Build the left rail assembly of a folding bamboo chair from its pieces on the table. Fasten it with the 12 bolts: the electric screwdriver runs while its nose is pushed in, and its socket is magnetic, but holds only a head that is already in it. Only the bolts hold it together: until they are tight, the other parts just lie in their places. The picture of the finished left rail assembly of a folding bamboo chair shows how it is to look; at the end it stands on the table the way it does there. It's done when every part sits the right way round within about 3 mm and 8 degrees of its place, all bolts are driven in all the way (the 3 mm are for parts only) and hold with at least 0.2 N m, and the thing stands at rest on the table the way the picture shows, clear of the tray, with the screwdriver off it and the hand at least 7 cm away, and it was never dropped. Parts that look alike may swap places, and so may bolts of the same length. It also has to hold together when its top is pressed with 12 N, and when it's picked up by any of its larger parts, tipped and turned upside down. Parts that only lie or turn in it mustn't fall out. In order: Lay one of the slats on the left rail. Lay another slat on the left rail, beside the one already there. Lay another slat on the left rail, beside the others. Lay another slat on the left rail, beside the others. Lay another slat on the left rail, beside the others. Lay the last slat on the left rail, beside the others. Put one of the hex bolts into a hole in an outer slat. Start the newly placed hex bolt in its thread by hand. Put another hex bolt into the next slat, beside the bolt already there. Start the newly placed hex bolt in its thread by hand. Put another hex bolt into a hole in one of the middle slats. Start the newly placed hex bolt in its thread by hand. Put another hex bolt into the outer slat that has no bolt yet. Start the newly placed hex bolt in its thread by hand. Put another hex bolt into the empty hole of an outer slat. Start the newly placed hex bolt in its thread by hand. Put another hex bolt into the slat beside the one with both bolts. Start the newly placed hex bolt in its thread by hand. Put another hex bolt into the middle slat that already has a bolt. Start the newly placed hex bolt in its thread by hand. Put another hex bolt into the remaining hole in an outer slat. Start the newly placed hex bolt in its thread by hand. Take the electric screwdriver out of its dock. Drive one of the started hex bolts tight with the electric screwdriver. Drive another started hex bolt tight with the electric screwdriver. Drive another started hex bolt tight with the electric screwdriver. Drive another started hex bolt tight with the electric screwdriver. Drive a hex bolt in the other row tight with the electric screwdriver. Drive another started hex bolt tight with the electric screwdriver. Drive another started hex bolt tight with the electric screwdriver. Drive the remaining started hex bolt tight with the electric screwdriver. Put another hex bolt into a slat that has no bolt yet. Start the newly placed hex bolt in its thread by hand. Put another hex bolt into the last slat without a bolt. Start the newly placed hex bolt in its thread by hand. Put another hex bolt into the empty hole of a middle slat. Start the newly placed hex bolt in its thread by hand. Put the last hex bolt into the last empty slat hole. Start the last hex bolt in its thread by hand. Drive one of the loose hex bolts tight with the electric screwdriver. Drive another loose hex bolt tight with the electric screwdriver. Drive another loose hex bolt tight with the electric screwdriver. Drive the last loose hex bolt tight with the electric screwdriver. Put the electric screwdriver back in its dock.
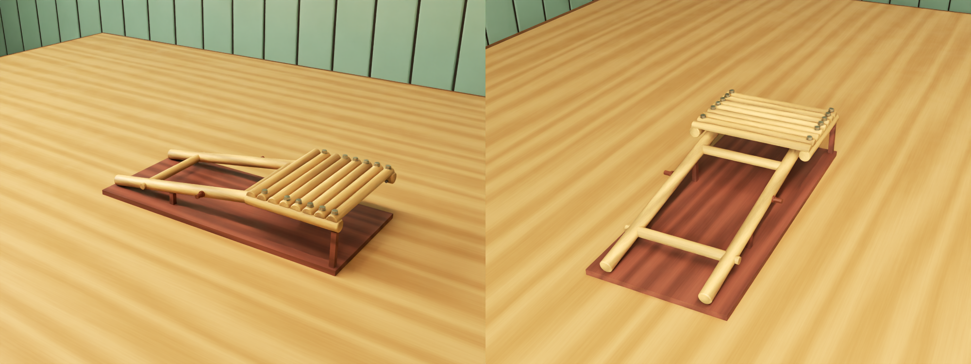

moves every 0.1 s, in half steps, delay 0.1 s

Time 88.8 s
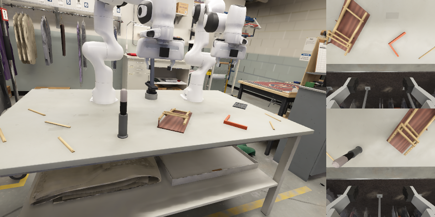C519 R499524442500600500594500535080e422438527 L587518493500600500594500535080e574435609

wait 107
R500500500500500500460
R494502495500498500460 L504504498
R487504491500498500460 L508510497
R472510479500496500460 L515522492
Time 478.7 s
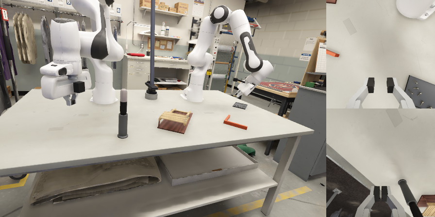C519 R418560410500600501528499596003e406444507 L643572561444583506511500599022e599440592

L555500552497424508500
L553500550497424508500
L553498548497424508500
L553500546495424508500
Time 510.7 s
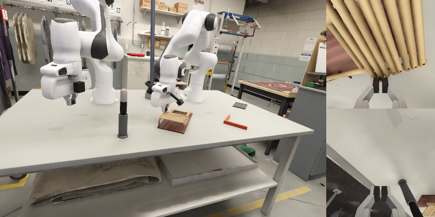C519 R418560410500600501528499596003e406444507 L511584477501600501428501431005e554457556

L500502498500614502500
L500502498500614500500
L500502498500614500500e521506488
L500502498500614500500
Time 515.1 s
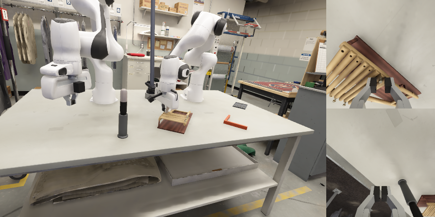C519 R418560410500600501528499596003e406444507 L511584477500600500452501588014e567460550

L500500500500500500497
hold
hold
hold
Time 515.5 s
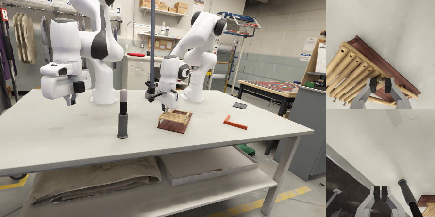C519 R418560410500600501528499596003e406444507 L511584477500600500452501588014e567460550

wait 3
L500500500500500500503
hold
hold
L500500500500500500497
hold
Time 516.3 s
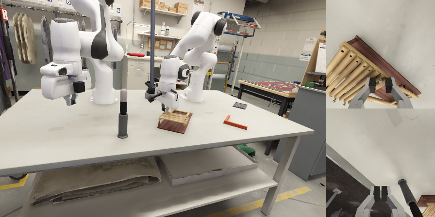C519 R418560410500600501528499596003e406444507 L511584477500600500452501588017e567460550

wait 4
L500500500500500500503
hold
hold
L500500500500500500497
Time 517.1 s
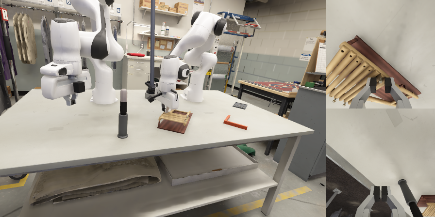C519 R418560410500600501528499596003e406444507 L511584477500600500452501588017e567460549

hold
hold
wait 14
L500498500
L500496502
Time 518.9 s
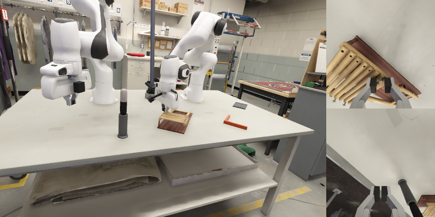C519 R418560410500600501528499596003e406444507 L511584477500600500452501588014e567460549

L502492502
L502482500500498500500
L504472498502494500508
L516464498504486500500
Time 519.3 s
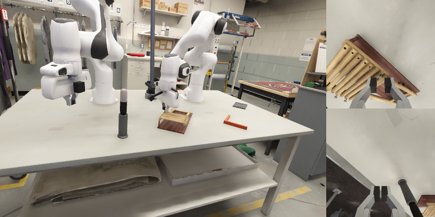C519 R418561410500600501528499596003e406444507 L511581477500600500451501587014e567459551

L533462495504474500500
L551464493506460499500
L565470495510448499500
L579480496512436499500e514482522
